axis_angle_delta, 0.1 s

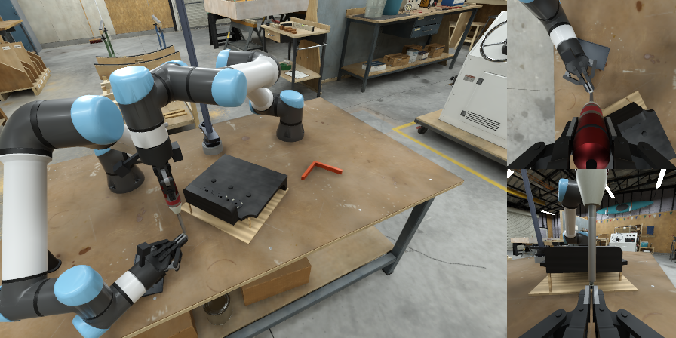R 552 -262 84, -50 87 0, 87 50 0, 3. L 540 -242 286, 0 0 -100, -100 -6 0, 37. Camera 1076 -218 724, -72 29 -63, 41 91 -5

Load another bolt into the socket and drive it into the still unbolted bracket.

right position: 0.1 -0.1 0.3; gripper: 0.3
left position: 0.0 0.0 0.1; gripper: 2.7
